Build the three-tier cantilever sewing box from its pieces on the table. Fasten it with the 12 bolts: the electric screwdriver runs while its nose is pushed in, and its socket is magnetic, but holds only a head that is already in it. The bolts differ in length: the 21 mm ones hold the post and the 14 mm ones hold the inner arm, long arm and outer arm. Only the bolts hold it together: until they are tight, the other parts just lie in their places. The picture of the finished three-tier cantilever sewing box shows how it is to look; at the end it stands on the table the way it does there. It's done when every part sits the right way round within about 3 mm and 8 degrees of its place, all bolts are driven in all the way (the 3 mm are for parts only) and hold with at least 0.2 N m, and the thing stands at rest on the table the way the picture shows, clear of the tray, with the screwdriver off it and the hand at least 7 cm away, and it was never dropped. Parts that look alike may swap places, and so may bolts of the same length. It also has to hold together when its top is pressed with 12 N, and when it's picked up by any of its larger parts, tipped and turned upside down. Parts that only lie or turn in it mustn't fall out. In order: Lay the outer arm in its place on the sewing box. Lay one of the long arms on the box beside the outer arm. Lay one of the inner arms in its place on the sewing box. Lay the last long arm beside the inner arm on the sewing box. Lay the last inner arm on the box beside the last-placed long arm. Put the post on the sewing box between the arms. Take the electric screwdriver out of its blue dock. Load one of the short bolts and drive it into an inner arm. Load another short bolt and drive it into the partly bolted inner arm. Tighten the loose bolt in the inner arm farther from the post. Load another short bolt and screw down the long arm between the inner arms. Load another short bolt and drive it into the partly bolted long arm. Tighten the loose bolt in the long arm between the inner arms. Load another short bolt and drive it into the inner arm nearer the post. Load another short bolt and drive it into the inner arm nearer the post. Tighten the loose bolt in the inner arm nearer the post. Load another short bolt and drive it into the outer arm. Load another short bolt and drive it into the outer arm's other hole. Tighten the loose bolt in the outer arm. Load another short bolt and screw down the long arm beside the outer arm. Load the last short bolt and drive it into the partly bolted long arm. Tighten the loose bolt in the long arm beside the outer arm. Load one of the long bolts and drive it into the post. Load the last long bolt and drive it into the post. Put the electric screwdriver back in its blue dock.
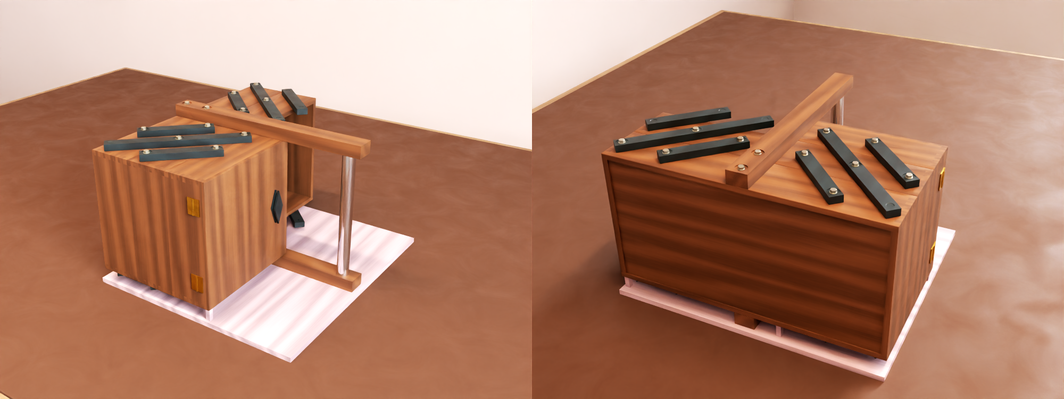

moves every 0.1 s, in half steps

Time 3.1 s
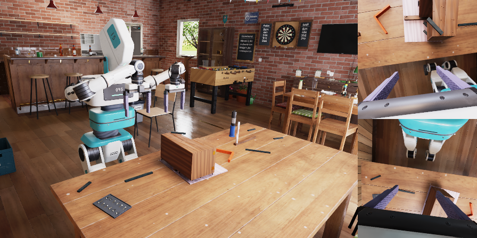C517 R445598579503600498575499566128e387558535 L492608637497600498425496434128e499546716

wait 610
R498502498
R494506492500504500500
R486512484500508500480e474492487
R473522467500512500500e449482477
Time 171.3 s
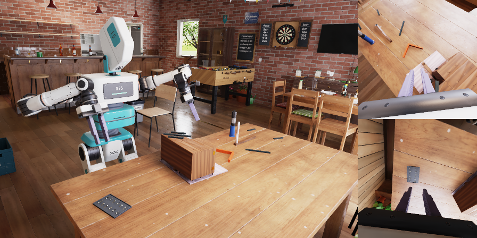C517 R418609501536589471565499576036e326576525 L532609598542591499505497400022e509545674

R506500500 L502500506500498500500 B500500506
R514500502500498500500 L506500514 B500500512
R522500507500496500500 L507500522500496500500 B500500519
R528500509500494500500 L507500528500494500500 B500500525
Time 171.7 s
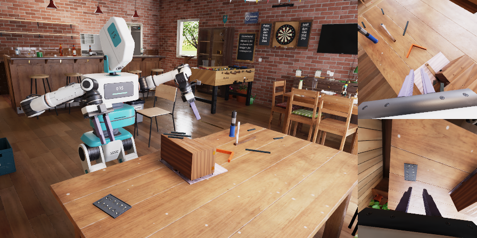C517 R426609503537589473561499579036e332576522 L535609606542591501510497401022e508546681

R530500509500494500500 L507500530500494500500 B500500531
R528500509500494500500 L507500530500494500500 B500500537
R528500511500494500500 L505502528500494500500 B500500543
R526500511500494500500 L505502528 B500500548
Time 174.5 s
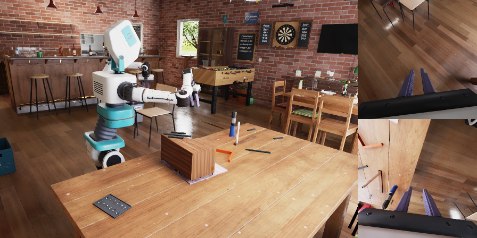C517 R529609690527589537421499561036e507577597 L428609800499591542600497509022e353548778

R505498480500504500500 L518500494500504500500 B500500552
R507500480500504500500 L522500495500506500500 B500500547
R509500478500504500500 L524500495500504500500 B500500542
R511500476500504500500 L524500495500504500500 B500500536
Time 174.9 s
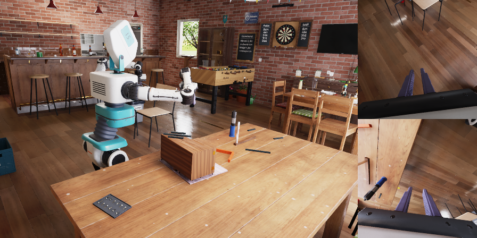C517 R524609707523589539414499552036e513577612 L410609804494591542598497521022e338548772

R511500474500504500500 L526500495500506500500 B500500530
R511500472500506500500 L528500495500506500500 B500500524
R511500472500506500500 L530500495500506500500 B500500517
R511500472500506500500 L530500497500506500500 B500500511
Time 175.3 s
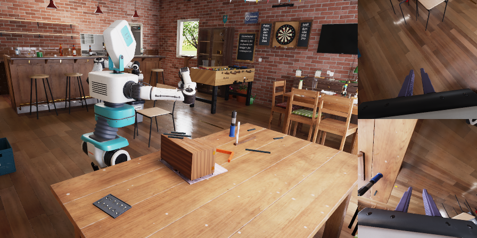C517 R521609712522589540413499549036e515577617 L404609805493591541597497524022e334547769

R513500472500506500500 L530500497500506500500
R513500472500506500500 L530498497500504500500 B503500500
R509502476500504502500 L526498497500504500500 B508500497
R508502482500504502500 L522502497500504500500 B515500494
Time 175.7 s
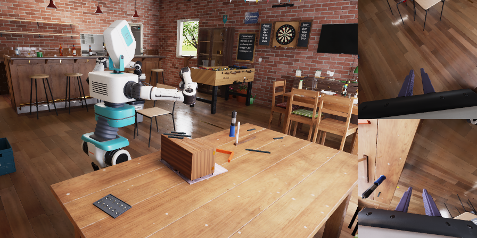C517 R524609708523589540414499552036e516576613 L410609805494591541598497521022e339546770

R506502486 L518502498 B523500492
R506500488500502500500 L516502500500502500500 B530500489
R506502490500502500500 L514502498500504500500e508492498 B536499486
R506500490 L512502498 B542499484
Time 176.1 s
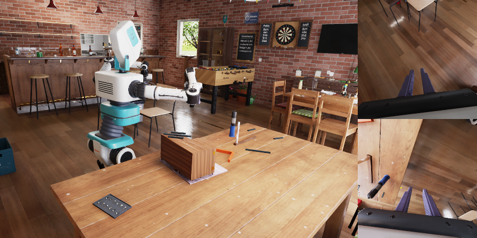C517 R535609710525589539417499556036e522576615 L427609813496591542599497515022e354545781

R504500488500502500500 L512498498500502500500 B548499482
R502502492 L510502500500502500500 B553499480
R502502492498502500500 L510502500500502500500 B557499478
R504502492498504500500 L510500498500502500500 B561499477
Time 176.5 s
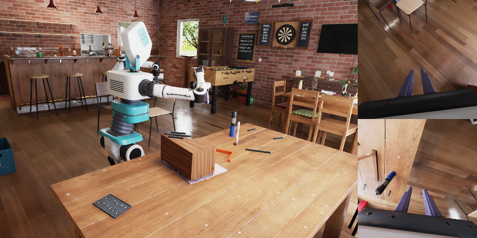C517 R554609715528589536422499562036e534576622 L454609826500591542600497508022e378545799

R504500492 L508500498 B565499476
R502500494 L506500498 B567499475
R502500494 L506500498500502500500 B569498473
R500500494 L506500496 B571498473
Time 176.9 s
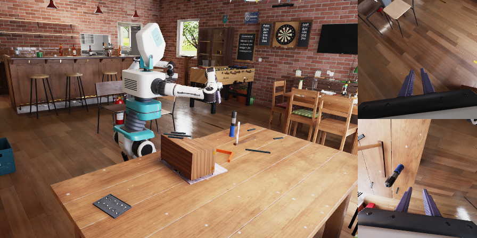C517 R578609722531589533428499569036e551576631 L488609842503591542600497499022e410545821

R500502496 B572498473
B572498473
R500500500500502500500 L500500500 B571498473
B570498473
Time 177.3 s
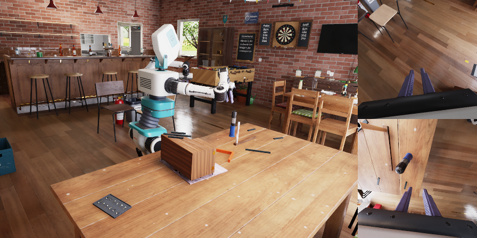C517 R605609729534589531434499575036e570576641 L525609856507591541599497491022e446545842

B567498474
R500500502 L498500502 B565499475
R500500504500498500500 L496498502 B561499477
R500500506 L494500504 B557499478
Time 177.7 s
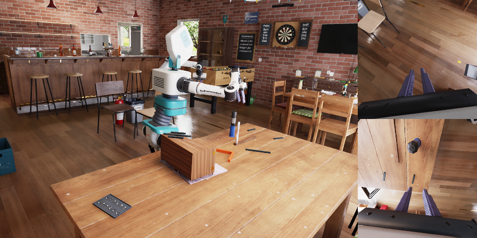C517 R629609734536589528440499580036e588576648 L560609866510591541598497483022e479545858

R500500506 L494500502500498500500 B553499480
R500498504 L492498502 B548499482
R500498508500498500500 L492498504500498500500 B542499484
R500498508 L490498504 B536500486
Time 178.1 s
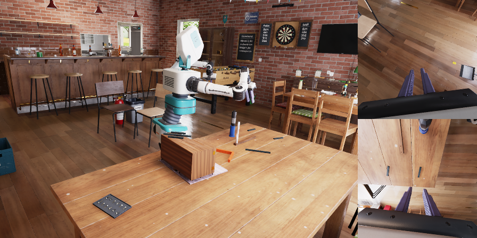C517 R648609738537589526444499583036e602576654 L584609873512591540598497479022e504545869

R500498508502498500500 L490498504500498500500 B530500488
R500500510 L490500506 B523500491
R500500512500498500500 L490500506500498500500 B516500494
R498498512500496500500 L488498506 B509500497
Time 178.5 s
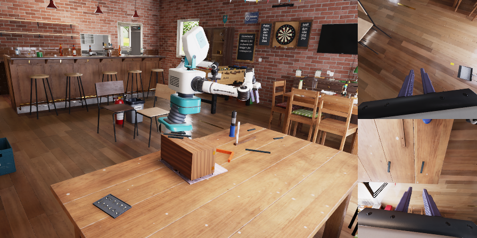C517 R658610740537589526445499583036e610576658 L595609876512591540597497477022e515545874

R500498512 L488500506500498498500
R500498510500498498500 L490500506500496500500
R500500508 L494498504
R500500504 L498500502
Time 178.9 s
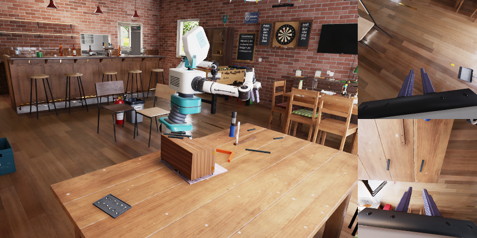C517 R658609743537589527443499582036e611576660 L594609878511591540598497479022e515545875

R500500502 L498502502
hold
hold
hold
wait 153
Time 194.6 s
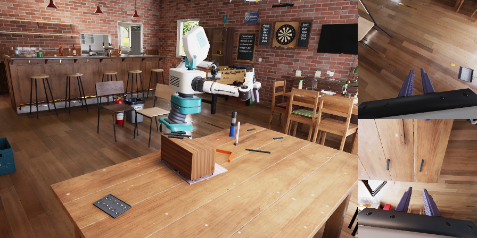C517 R658609743537589527443499582036e611576660 L594609878511591540598497479022e515545876

R500504500
R500514502498500504500
R500528504496500508504
R500546504494502512500
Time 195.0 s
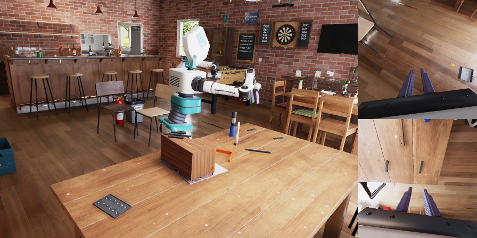C517 R658613744534591525444499583036e612577661 L594609878511591540598497479022e515545876

R500564506490502514500
R502578510488502518500
R500584512487502520500
R500588510485502522500
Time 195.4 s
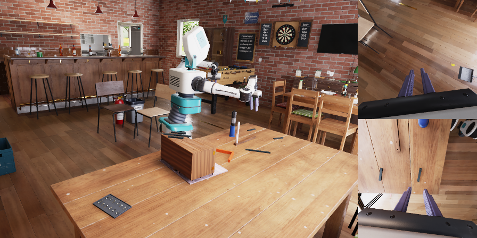C517 R658631746521597516445498584040e615582668 L594609878511591540598497479022e515545876

R500588510485502522500
R502586510487502520500
R502580508490502516500
R500572506490502514500
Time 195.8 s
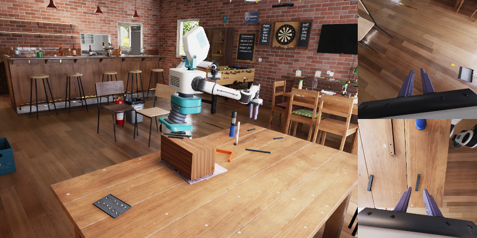C517 R658649747507600506447499585040e618587678 L594609878511591540598497479022e515545876

R500562504492502510500
R500550502496500504500
R500534500
R500522500500500500500
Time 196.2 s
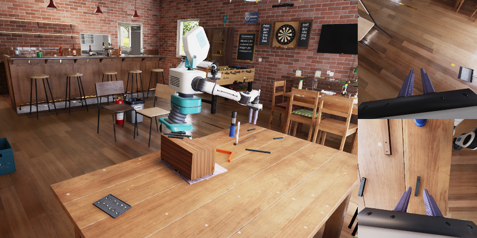C517 R658659748503600503447499585040e618591683 L594609878511591540598497479022e515545876

R502512500
hold
R500500500
hold
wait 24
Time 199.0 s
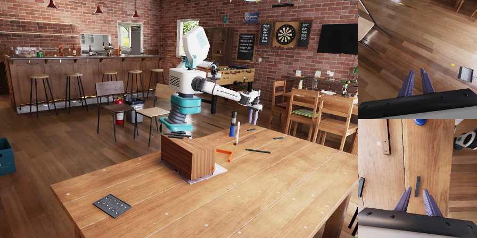C517 R658660748503600503447499585040e618592683 L594609878511591540598497479022e515545876

R500506500
R500514500
R500526500
R502538502
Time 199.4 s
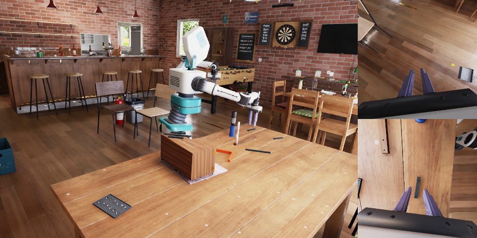C517 R658664748503600503447499585040e618593683 L594609878511591540598497479022e515545876

R502544502
R500542502
R500532500
R500522500500500498486
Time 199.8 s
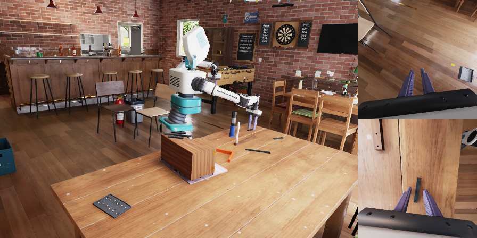C517 R659672748503600503447499585040e617596685 L594609878511591540598497479022e515545876

R500514500
R500508500500502500470
hold
hold
